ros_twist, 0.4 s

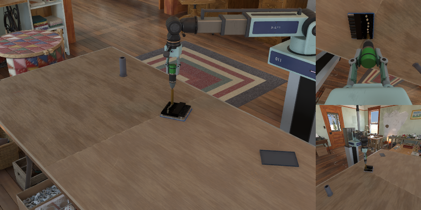R 587 -366 210, 2 1 -100, 50 -87 0, 35. Base. Camera 1782 924 1040, -56 -66 -50, -76 65 -1

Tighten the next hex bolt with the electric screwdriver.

twist: {linear: {x: 0.005, y: 0.003, z: -0.002}, angular: {x: -0.01, y: 0.01, z: 0.00}}
gripper: {position: 0.020}
cmd_vel: {linear: {x: 0.000, y: 0.000}, angular: {z: 0.000}}
